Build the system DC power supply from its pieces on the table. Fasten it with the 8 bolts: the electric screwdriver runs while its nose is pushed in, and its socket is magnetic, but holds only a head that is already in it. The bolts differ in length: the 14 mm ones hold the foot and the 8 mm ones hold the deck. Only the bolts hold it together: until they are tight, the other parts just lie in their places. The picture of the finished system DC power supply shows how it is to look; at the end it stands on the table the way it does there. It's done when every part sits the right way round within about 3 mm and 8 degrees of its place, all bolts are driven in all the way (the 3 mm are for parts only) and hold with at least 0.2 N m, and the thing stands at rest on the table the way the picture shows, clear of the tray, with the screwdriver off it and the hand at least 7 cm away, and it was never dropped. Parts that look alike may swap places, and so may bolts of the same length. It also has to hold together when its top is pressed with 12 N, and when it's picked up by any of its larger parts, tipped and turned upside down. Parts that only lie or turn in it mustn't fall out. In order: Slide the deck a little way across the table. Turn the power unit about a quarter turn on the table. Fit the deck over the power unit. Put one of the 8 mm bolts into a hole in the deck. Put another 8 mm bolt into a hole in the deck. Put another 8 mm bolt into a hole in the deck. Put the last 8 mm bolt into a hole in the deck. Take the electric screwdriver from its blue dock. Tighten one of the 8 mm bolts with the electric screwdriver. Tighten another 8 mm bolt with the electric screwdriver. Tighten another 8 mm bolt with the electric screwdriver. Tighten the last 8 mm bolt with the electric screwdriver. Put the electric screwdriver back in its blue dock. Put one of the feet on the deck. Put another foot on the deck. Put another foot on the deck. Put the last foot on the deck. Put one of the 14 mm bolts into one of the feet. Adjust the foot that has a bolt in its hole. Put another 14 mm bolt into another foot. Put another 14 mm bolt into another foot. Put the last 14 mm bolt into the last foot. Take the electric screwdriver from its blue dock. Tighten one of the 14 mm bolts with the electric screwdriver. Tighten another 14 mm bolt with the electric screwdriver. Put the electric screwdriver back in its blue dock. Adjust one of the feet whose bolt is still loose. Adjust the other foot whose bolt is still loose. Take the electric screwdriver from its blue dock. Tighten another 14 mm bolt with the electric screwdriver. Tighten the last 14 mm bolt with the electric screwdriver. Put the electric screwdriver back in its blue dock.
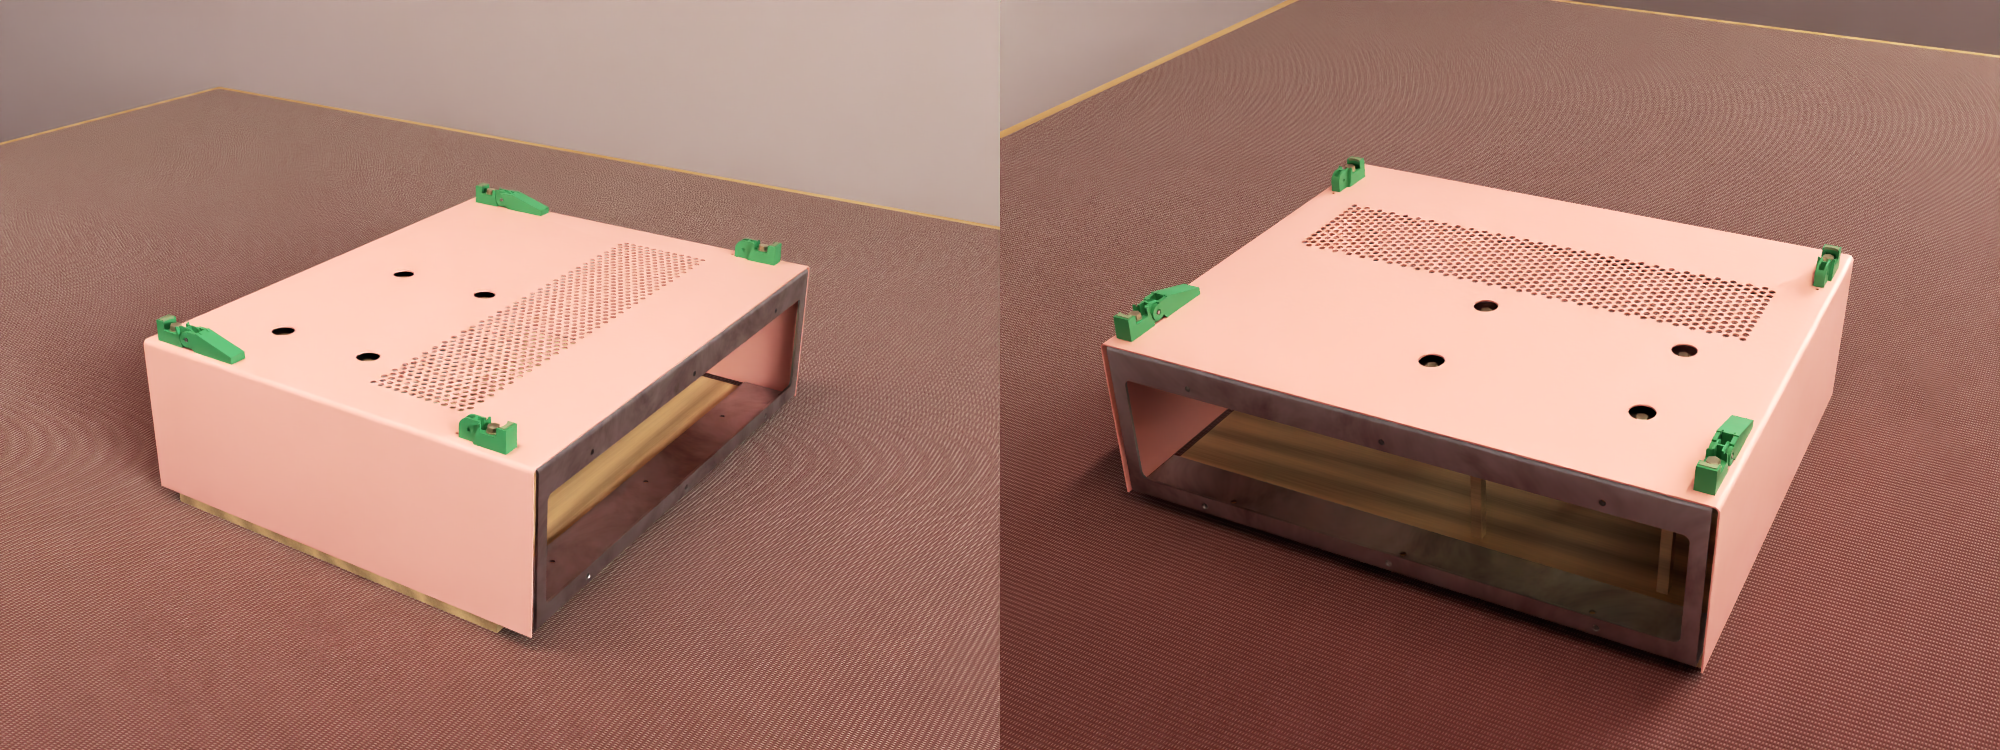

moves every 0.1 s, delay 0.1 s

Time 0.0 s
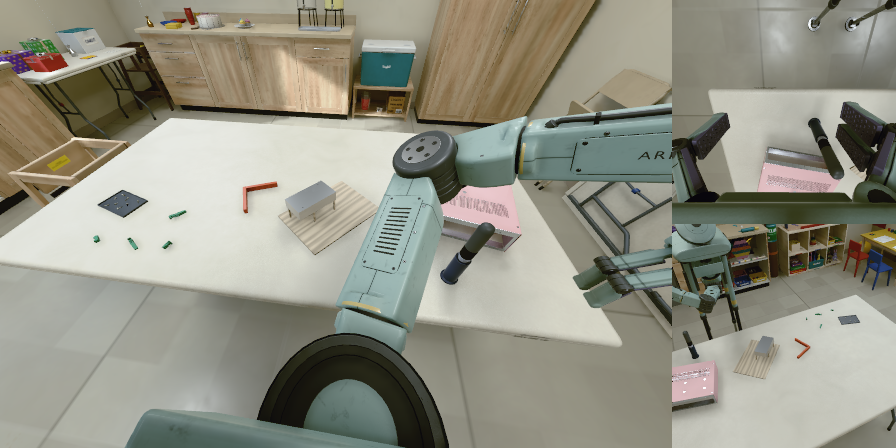C549 R602574279500600500401500513120e536554325

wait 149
R499498503e496495500
R497494508e488486501
R493492516500501500500e478480503
R490494526e469479504
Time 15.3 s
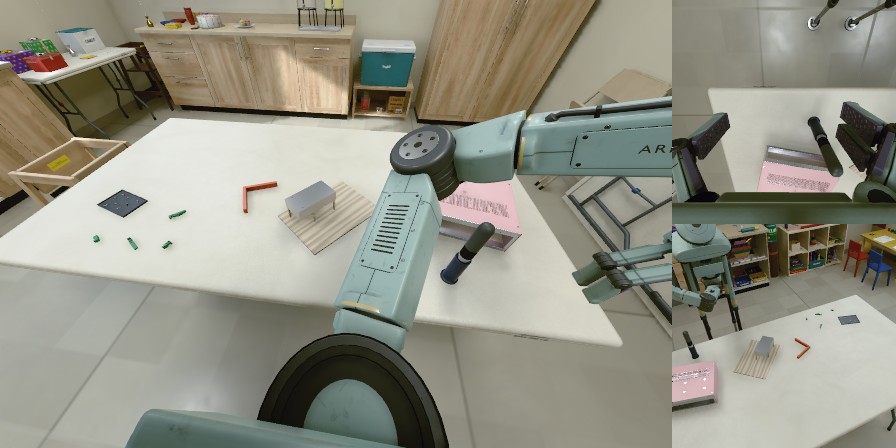C549 R601573281500600500401500514120e531548325

R487498536500501500500e461480505
R484499543500501500500e459483504
R482499545500502500500e461488503
R482499545500502500500
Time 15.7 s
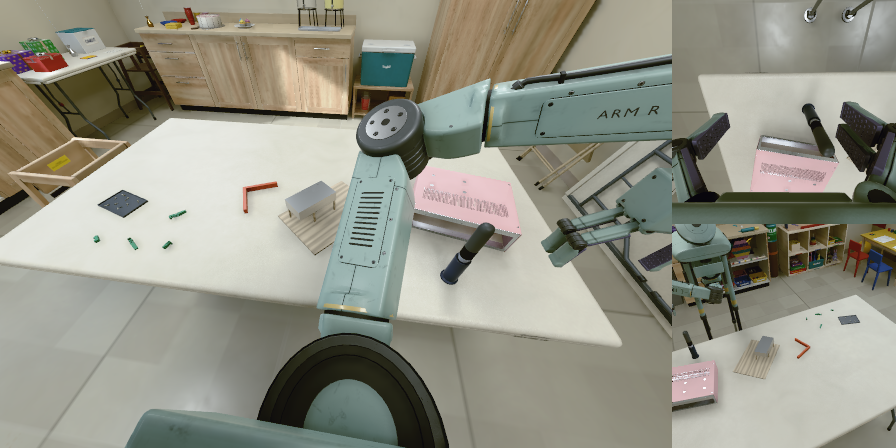C549 R595571298500600500401500516120e513541327

R482499544
R482499544500501500500e473499502
R482500545500502500500e472491498
R483501544501502500500
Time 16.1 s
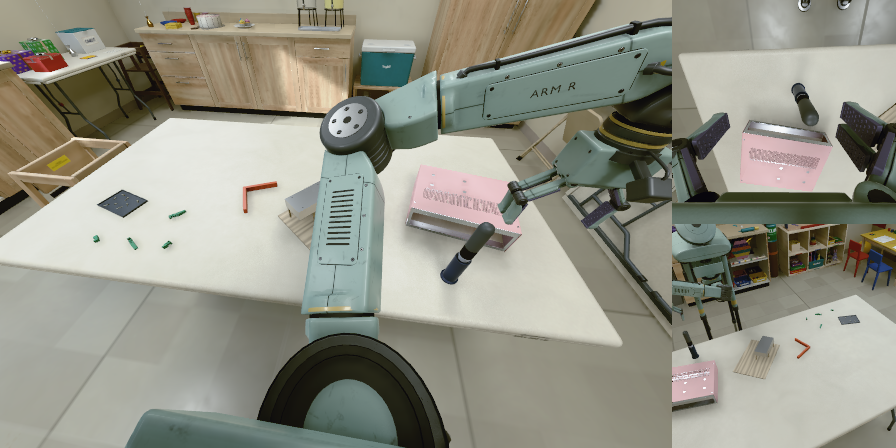C549 R587571318500600499402500518120e501541328

R483507543501501500500
R483515542501501500500
R484524540501502500500e481507502
R487532534e482502499
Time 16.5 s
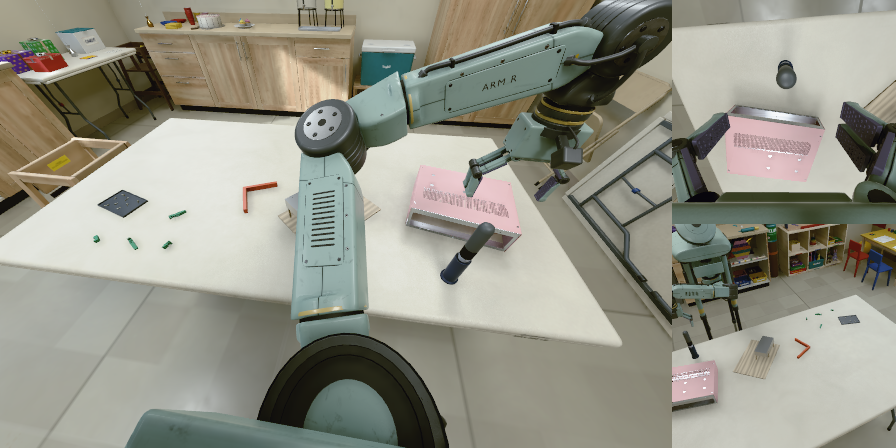C549 R579576337500600500402500521120e493545329

R489537528501502500500
R491543522500502500500e488520505
R492545519
R494543517501501500500
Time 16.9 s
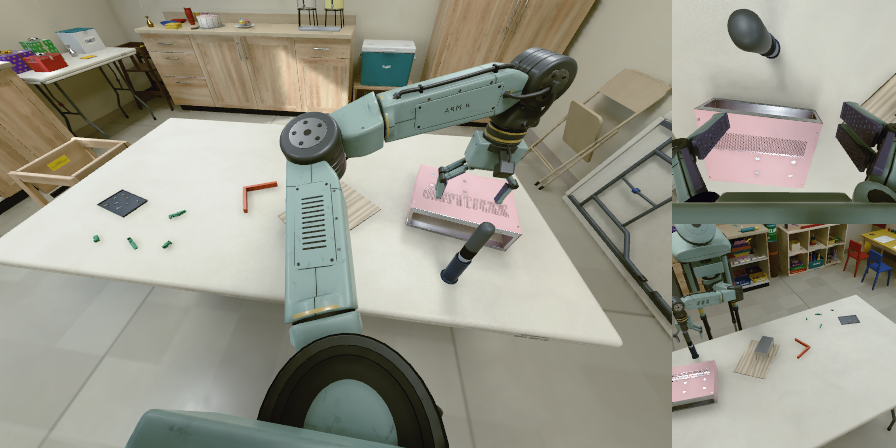C549 R575593348500600499403500524120e488553331

R494541517501502500500
R495536516e494517503
R495528512500501500500
R496519508
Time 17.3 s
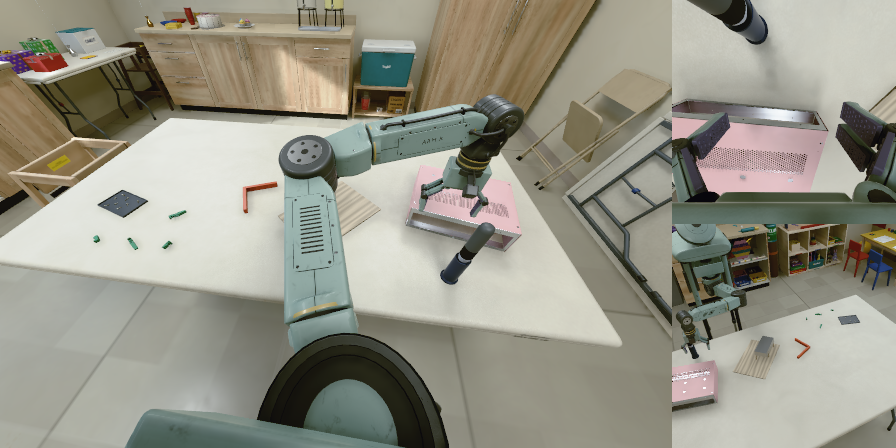C549 R572611356500600500403500526120e485562333

R498511505
hold
hold
hold
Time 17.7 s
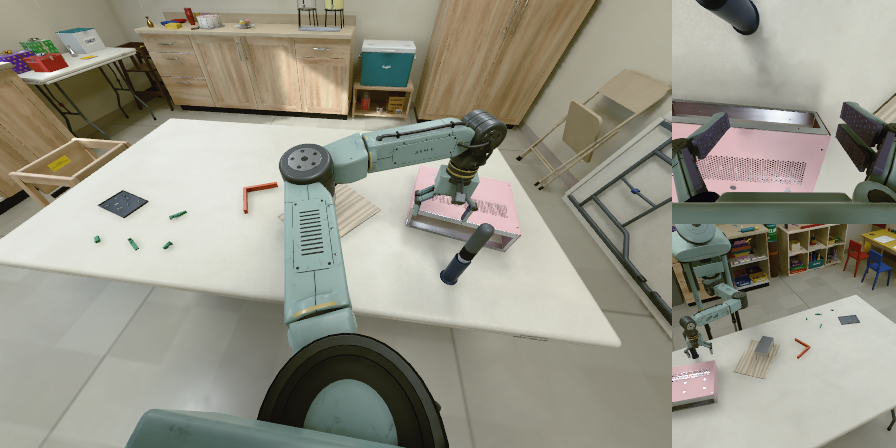C549 R571615358500600500403500526120e485564333

hold
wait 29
R500504501
R501509502
R502516503
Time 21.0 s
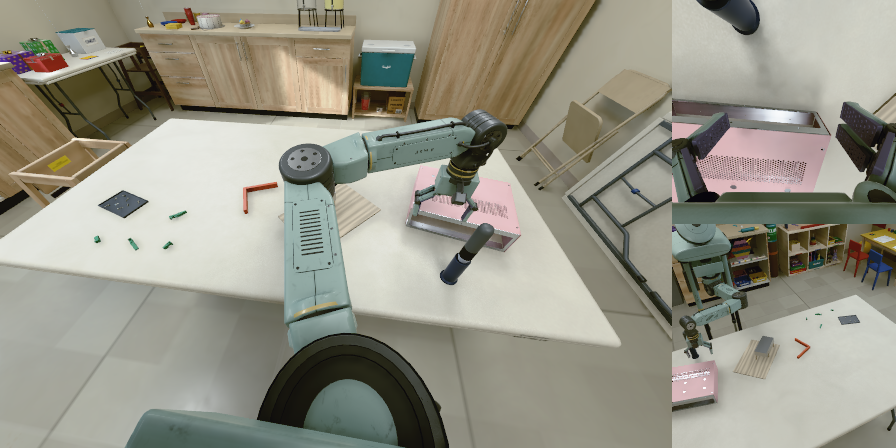C549 R571616358500600500403500526120e485565333

R503521504
R502525503e502510501
R502526503
R502518504
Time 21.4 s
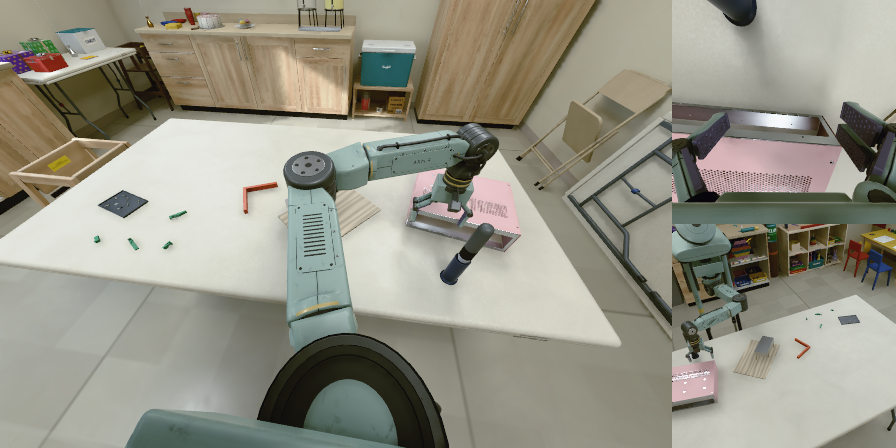C549 R572625359500600500403500526120e486569333

R504510506
R504504507
R502501508500501500500
R500499512500502500500
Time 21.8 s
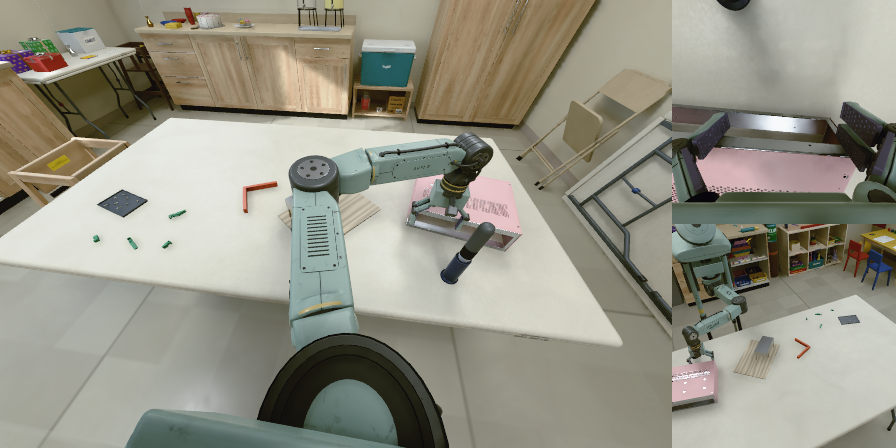C549 R574629362500600500404500526120e488570334

R500499518501505500500
R501500522501507499500
R501500524501507499500e508498501
R502500526500508500500
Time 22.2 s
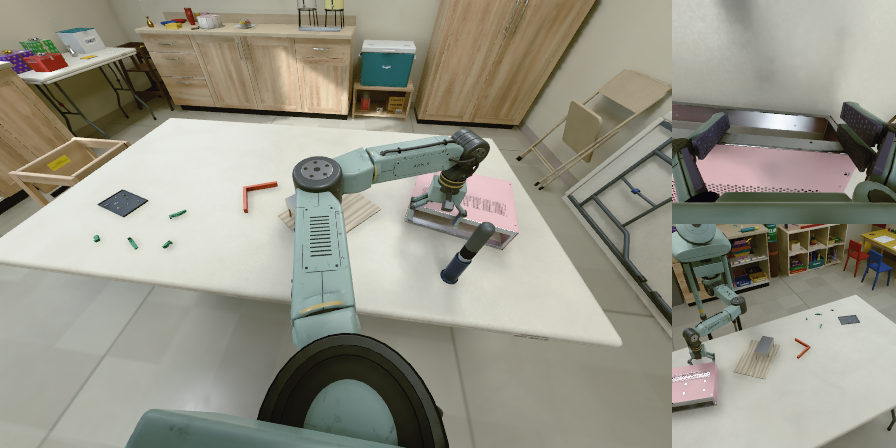C549 R574629368500600500405500531120e490570335

R503501526500509500500
R503500524500508500500
R504500525500508500500
R506500525501508499500
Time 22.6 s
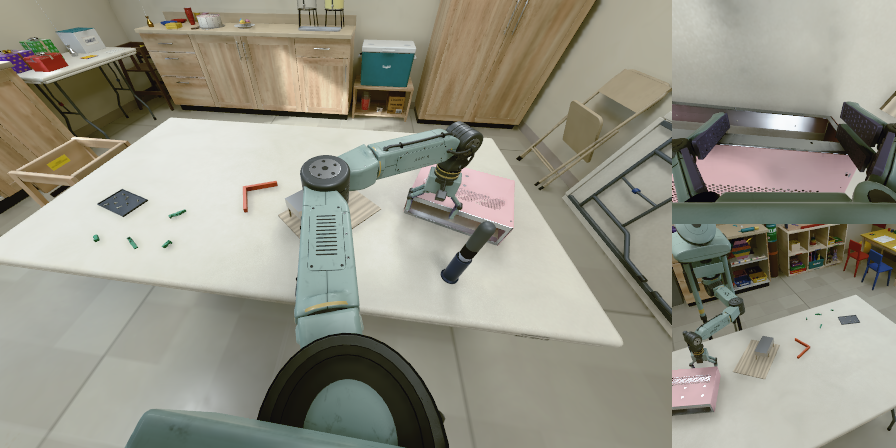C549 R574628377499600500409500541120e495571335

R506499522501508499500e515497501
R505499519500507500500
R505500516500506500500
R507500516501505499500
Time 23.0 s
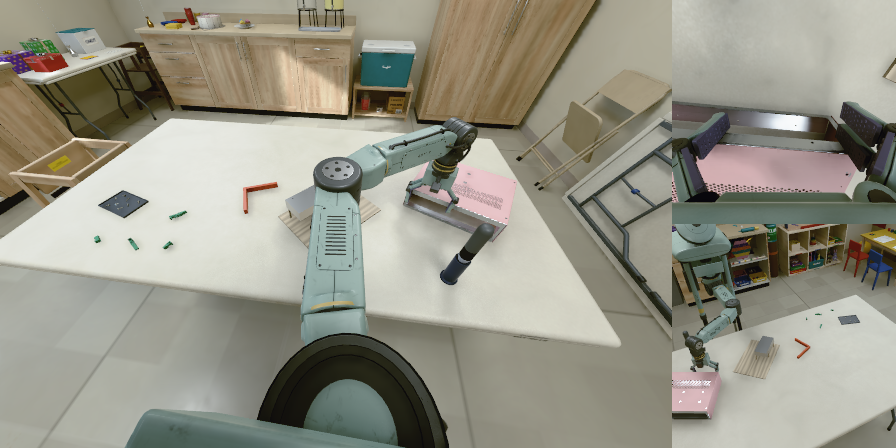C549 R575630385500600500412500548120e500572335

R508499517500505500500
R507499515500505500500
R506500511501504500500
R502499504
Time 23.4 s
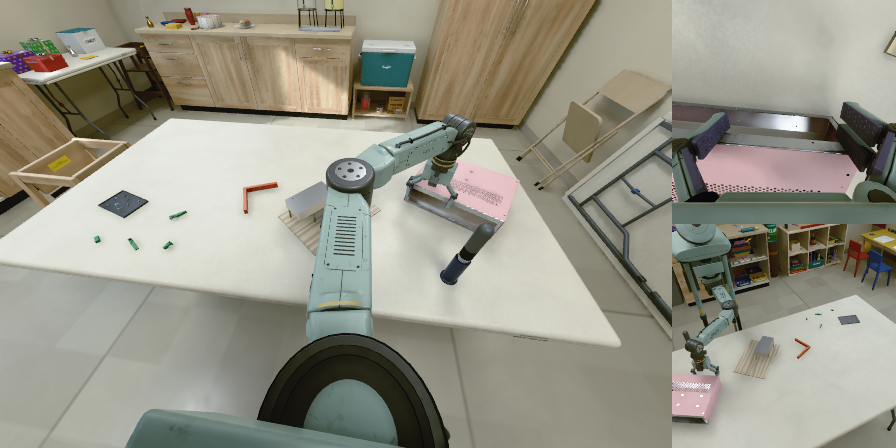C549 R576630390500600499415500553120e506572335

R499499498
R497493495
R496484495
R496478497
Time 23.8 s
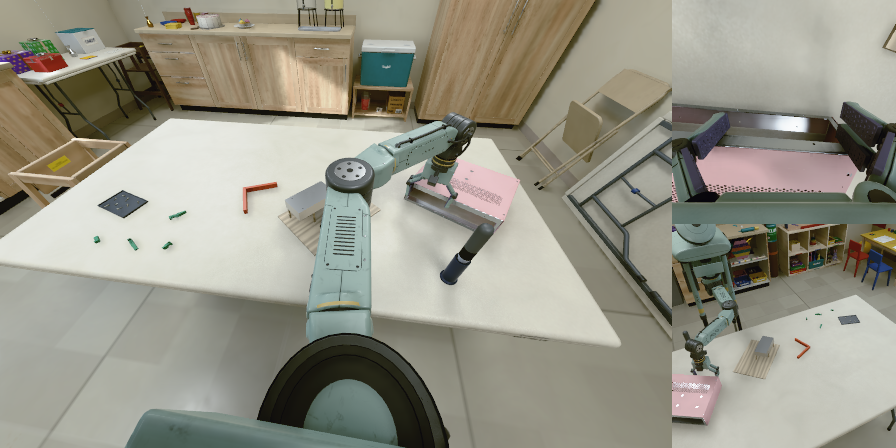C549 R575628389500600500416499554120e503570335

R498477498e498486499
R499480499
R499486499
R500493499
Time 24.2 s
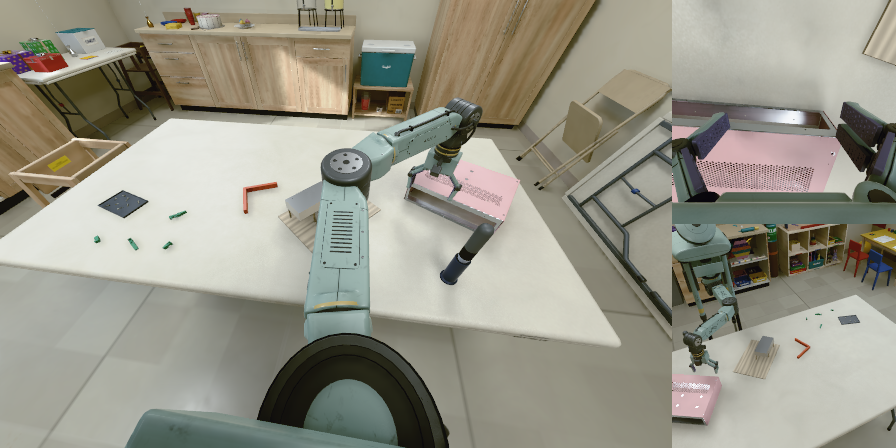C549 R575618389500600501416500555120e503566334

R500498500
hold
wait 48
R499500500
R494500500500501500500
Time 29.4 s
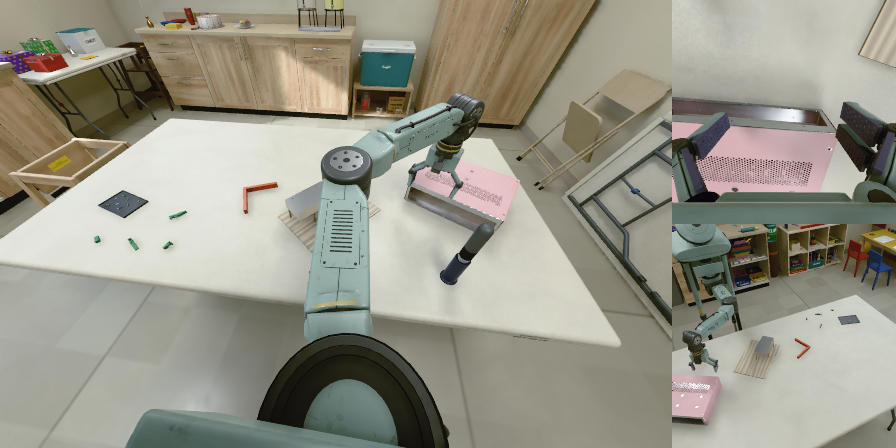C549 R575617389500600500416500555120e503566334

R487500501
R477500501500502499500
R468499500500503499500e469498498
R461498501499503500500
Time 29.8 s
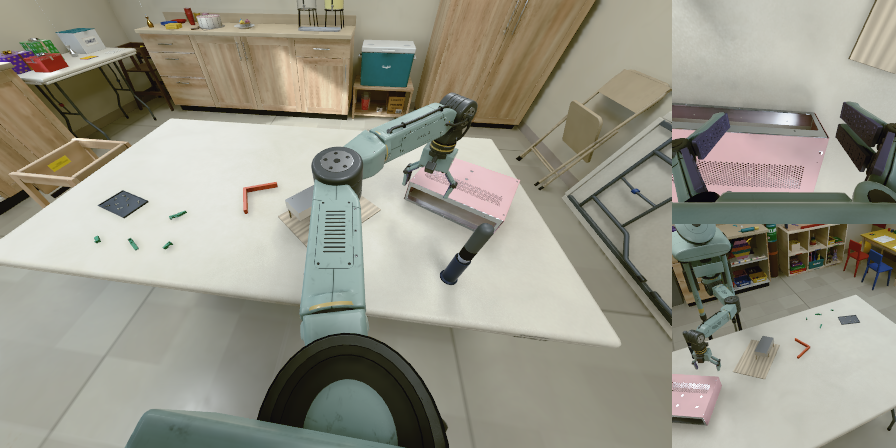C549 R567617389500600501418500557120e493565334

R456497501499503500497
R454498501500504500500e461498494
R453499502500504500500
R452499501499504501500
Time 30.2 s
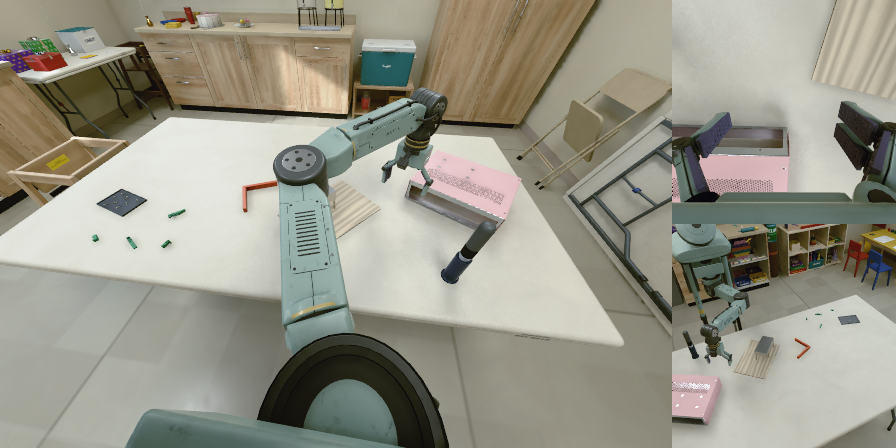C549 R547616389501600501421500561117e476565331

R452500499499504501500e465500488
R452499499500504500500
R451498499500504500500
R453500500499504500503e470500485
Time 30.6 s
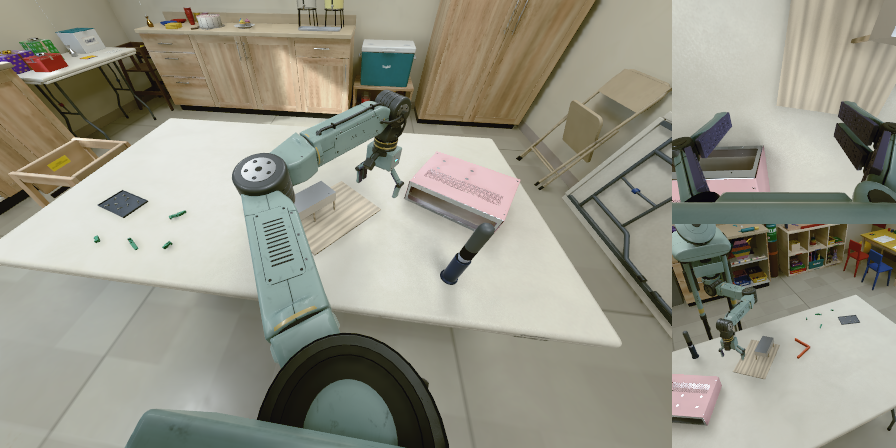C549 R526616389501600501425500566117e460566325

R454501500499503501497
R452500500500503501500
R452498500500504500493e475500483
R453498500499504500500
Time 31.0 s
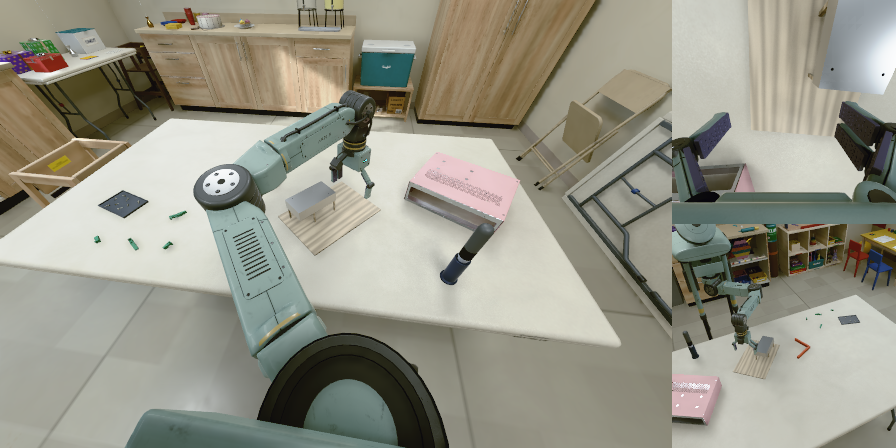C549 R505616389500600501429500570112e448566317

R454499501499504500500
R459498501500503501500e483498486
R465498500500502501500
R475498500500502500500
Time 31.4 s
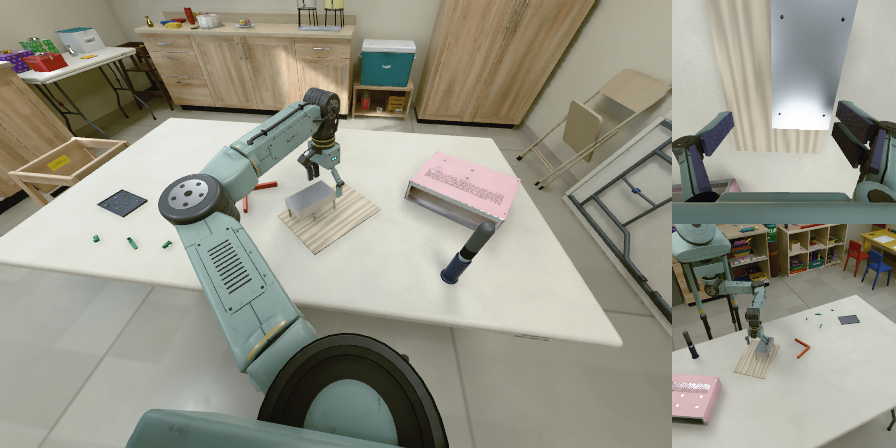C549 R486614389500600500433500574113e440566311

R483500500500501500503
R491500500
hold
R500500500500501500496
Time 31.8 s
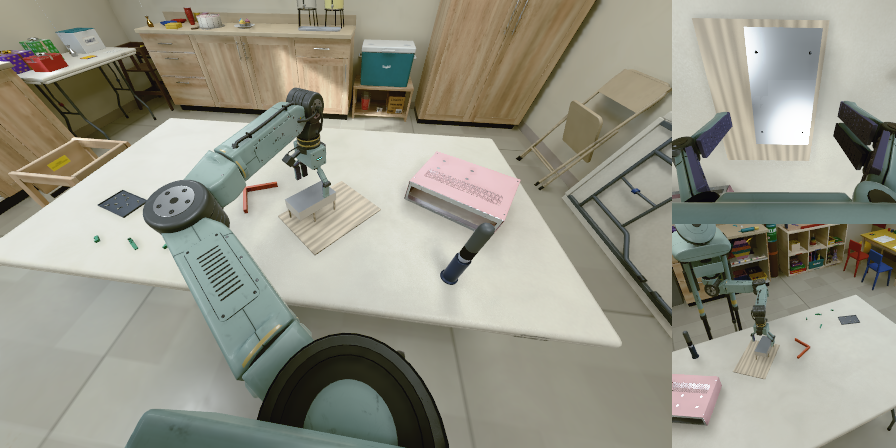C549 R479614389500600500434500575116e438566309

hold
hold
hold
hold
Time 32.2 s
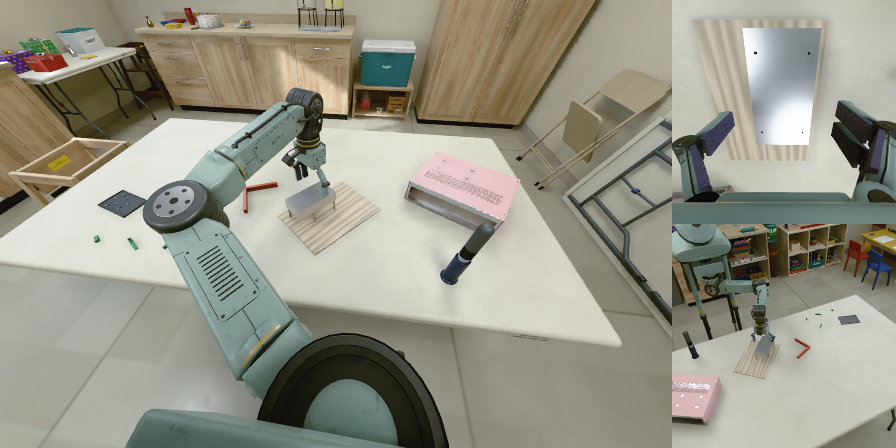C549 R479614389500600500435500576112e438566309

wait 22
R501500500500500500493
R502506500
R502513500500500500489
R502518501e500506500
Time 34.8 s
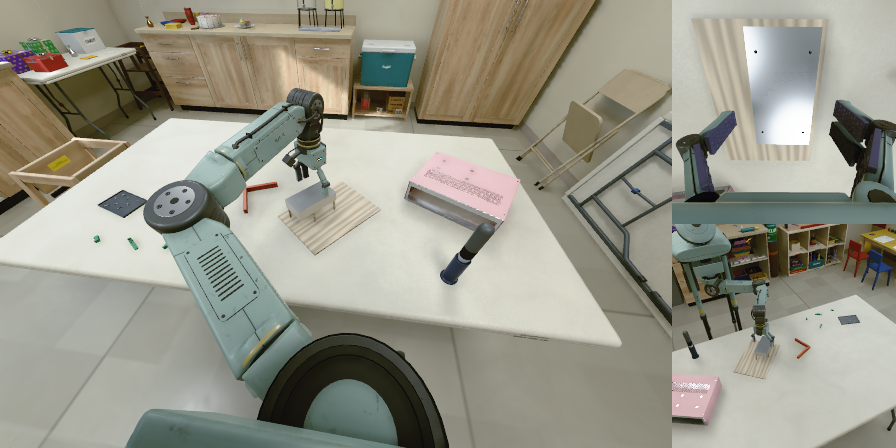C549 R480616389501600500435500576103e438568310

R502520501
R501518500
R501515500
R500510499
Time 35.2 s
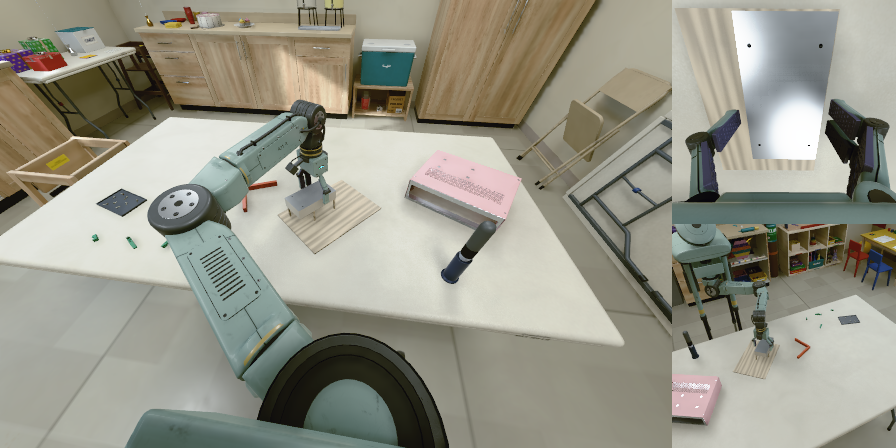C549 R480623389500600500434500576100e438570310

R501504500500500500503
R500500500500500500503
R500500500500500500460
R500500500500500500460
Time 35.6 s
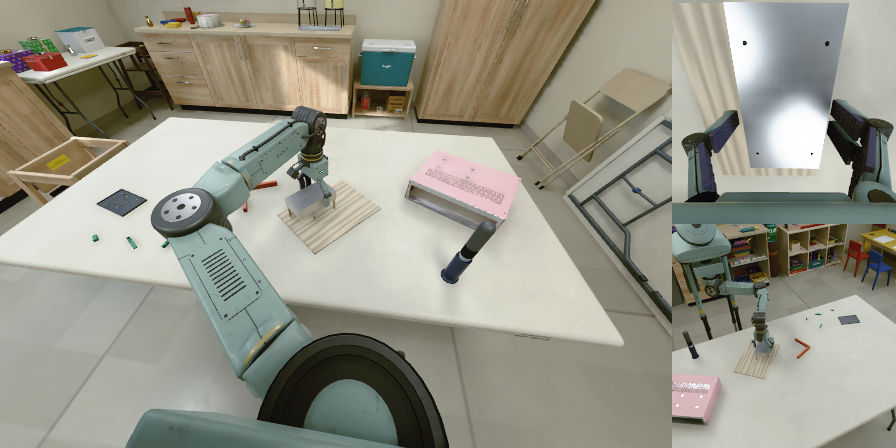C549 R481625389500600500434500576102e438571310

R500500500500500500461
hold
hold
hold
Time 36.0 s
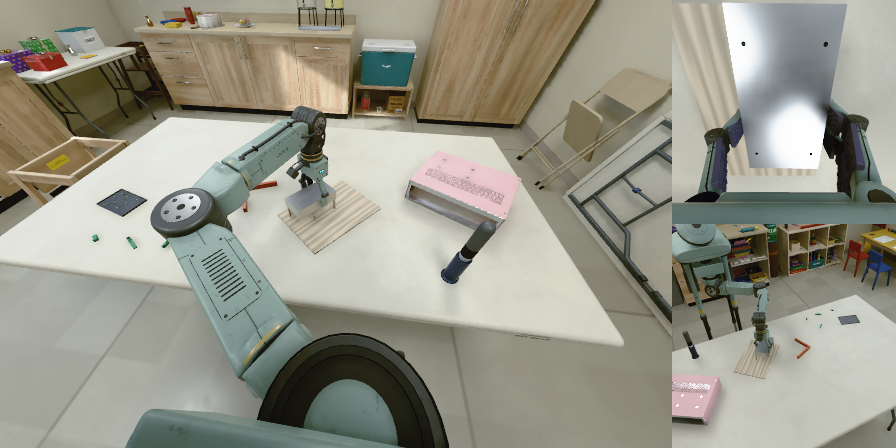C549 R480625389500600500434500576080e438571310

hold
hold
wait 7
R501496499
R501493499500502500500
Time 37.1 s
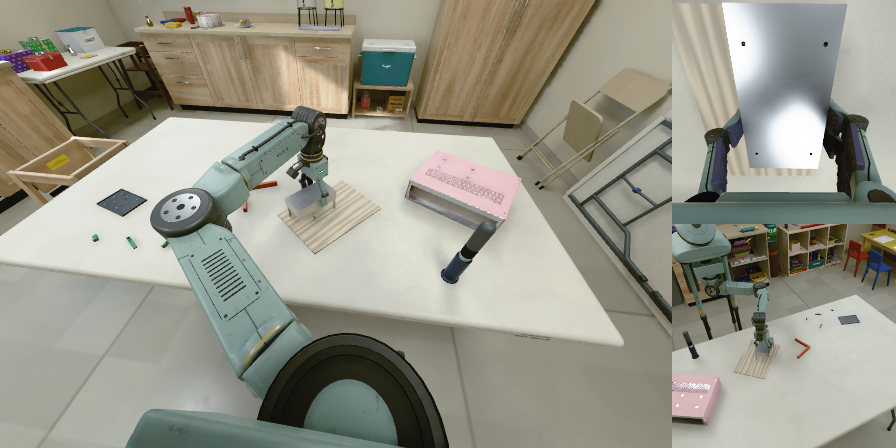C549 R480625389500600500434500576080e438571309

R502491502500508500500
R502490506500514500500
R502491508500517500500
R503490509500518500500
